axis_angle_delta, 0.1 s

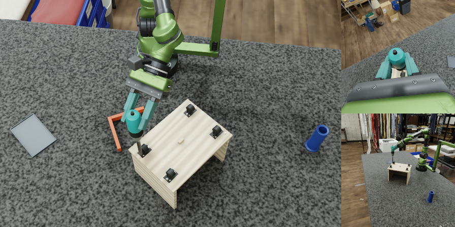R 461 37 352, 76 -28 -58, -35 -94 -1, 37. Camera 894 192 1108, -52 -8 -85, -13 99 -1

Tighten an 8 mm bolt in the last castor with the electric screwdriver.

position: 0.0 0.0 -0.3; rotation: 0.44 0.87 -0.23 0.2; gripper: 2.7
